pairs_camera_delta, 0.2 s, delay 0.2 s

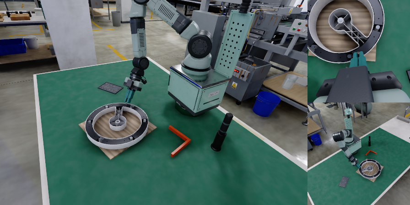R -148 -12 949, -34 93 11, -86 -36 36, 6. Camera 616, 6 -81 -58

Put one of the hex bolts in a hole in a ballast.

position x=-1 y=+2 z=+1 grip=-6
